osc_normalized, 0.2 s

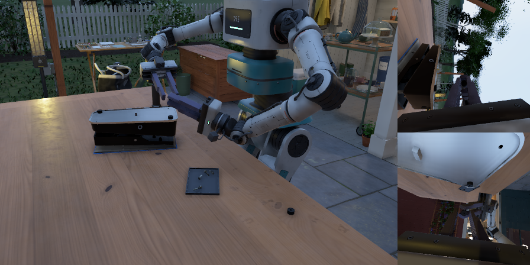R 444 99 966, 0 91 -42, -100 0 0, 34. L 443 123 955, 67 -67 31, 0 42 91, 17. Base. Camera 754 1157 1282, -34 -86 -38, -93 37 0

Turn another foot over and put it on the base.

[0.000, 0.000, 0.000, 0.000, 0.000, 0.000, 1.00, 0.000, 0.000, 0.000, 0.000, 0.000, 0.000, 1.00, 0.000, 0.000, 0.000]
